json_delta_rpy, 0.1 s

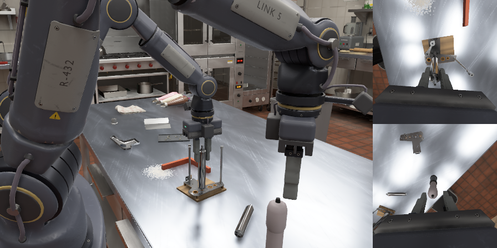R 432 -332 278, -1 0 -100, -71 -71 1, 42. L 526 132 132, 0 0 -100, 100 -4 0, 24. Base. Camera 68 -685 529, 42 86 -30, 90 -44 0

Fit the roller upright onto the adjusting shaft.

{"left": {"position": {"x": -0.3, "y": 0.3, "z": -1.0}, "rotation": {"roll": 0.0, "pitch": 0.0, "yaw": -3.7}, "grip": 0.00}}
